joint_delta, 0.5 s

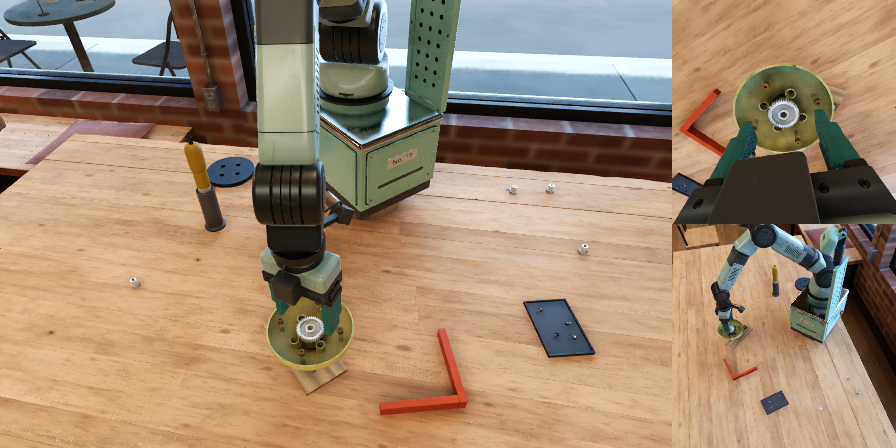R joints -42 44 7 102 -9 34 25, 336 326 147, -1 -1 -100, 48 -88 0, 70. Camera 496 680 667, -39 -63 -67, -83 55 -4

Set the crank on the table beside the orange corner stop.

R498510498501497486501500
